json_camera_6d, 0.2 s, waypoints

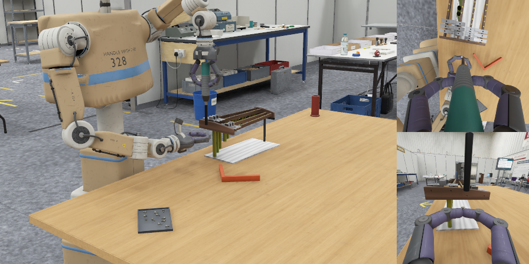R 29 9 1885, 76 -20 62, 65 19 -73, 0, tips 0 -7 129, 0 6 130. L 25 -162 1833, 2 97 25, 85 12 -52, 24, tips 0 21 130, 0 -19 130. Base. Camera 640, -3 -96 -27
{"right": {"position": [0.029, 0.009, 1.885], "rotation": [-0.031, -0.961, -0.275, 0.655, 0.188, -0.732], "gripper": 0.000, "thumb": [0.000, -0.007, 0.129], "index": [0.000, 0.006, 0.130]}, "left": {"position": [0.025, -0.162, 1.833], "rotation": [0.533, -0.222, 0.816, 0.846, 0.121, -0.520], "gripper": 0.024, "thumb": [0.000, 0.021, 0.130], "index": [0.000, -0.019, 0.130]}, "base": [0.000, 0.000, 0.000]}

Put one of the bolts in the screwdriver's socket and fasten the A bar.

{"right": {"position": [0.029, 0.009, 1.885], "rotation": [-0.031, -0.961, -0.275, 0.655, 0.188, -0.732], "gripper": 0.000, "thumb": [0.000, -0.002, 0.126], "index": [0.000, -0.003, 0.125]}, "left": {"position": [0.026, -0.162, 1.833], "rotation": [0.421, -0.236, 0.876, 0.907, 0.091, -0.412], "gripper": 0.009, "thumb": [0.000, 0.008, 0.123], "index": [0.000, 0.002, 0.118]}, "base": [0.000, 0.000, 0.000]}
